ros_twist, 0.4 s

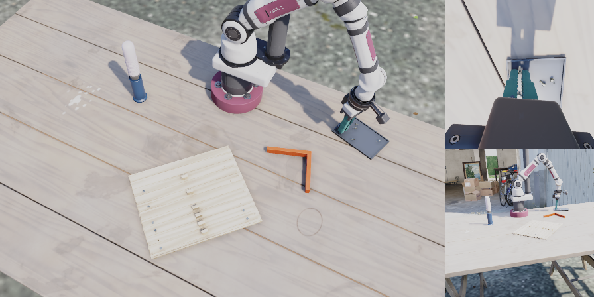R -10 362 23, -5 -9 -99, -89 45 0, 6. Camera 862 392 1091, -49 -25 -83, -46 89 0

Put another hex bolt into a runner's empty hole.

twist: {linear: {x: 0.132, y: -0.014, z: 0.074}, angular: {x: 0.07, y: -0.38, z: -0.41}}
gripper: {position: 0.000}
